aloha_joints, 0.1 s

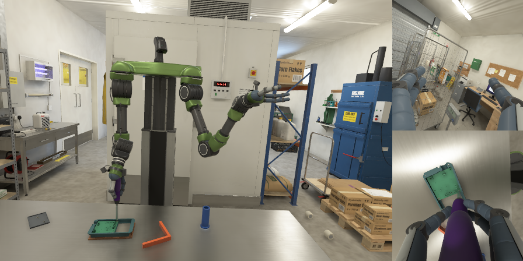R joints -19 -1 113 -19 -75 -152, 498 -115 931, 1 0 -100, -98 18 -1, 19, tips 0 -17 145, 12 19 146, -12 20 146. L joints 41 25 126 41 -46 73, 565 605 1463, 59 77 23, 73 -64 25, 118, tips 0 68 145, 12 -67 146, -12 -67 147. Torso joints 699. Base. Camera 1471 210 1433, -98 4 -17, 3 100 6
[0.710, 0.431, 2.196, 0.707, -0.795, 1.272, 0.94, 0.000, 0.068, 0.145, 0.012, -0.067, 0.146, -0.012, -0.067, 0.147, -0.331, -0.020, 1.964, -0.338, -1.311, -2.652, 0.15, 0.000, -0.017, 0.145, 0.012, 0.019, 0.146, -0.012, 0.020, 0.146, 0.699, 0.000, 0.000, 0.000]

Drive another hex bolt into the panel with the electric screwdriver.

[0.711, 0.430, 2.196, 0.708, -0.795, 1.272, 0.93, 0.000, 0.068, 0.145, 0.012, -0.066, 0.146, -0.012, -0.066, 0.146, -0.331, -0.025, 1.955, -0.339, -1.299, -2.648, 0.03, 0.000, 0.009, 0.132, 0.012, -0.007, 0.134, -0.012, -0.004, 0.135, 0.699, 0.000, 0.000, 0.000]
